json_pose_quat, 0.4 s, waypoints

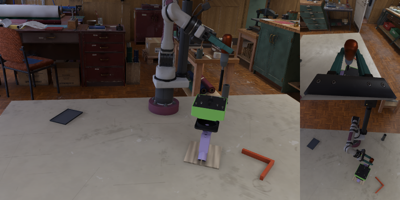R 436 137 446, 21 85 -48, 97 -23 1, 34. Camera 1390 -289 674, -91 14 -40, 14 99 3
{"arm": {"position": [0.436, 0.137, 0.446], "rotation": [0.314, -0.674, -0.533, -0.404], "gripper": 0.034}}

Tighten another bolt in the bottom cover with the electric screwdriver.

{"arm": {"position": [0.458, 0.160, 0.435], "rotation": [0.314, -0.674, -0.532, -0.406], "gripper": 0.000}}
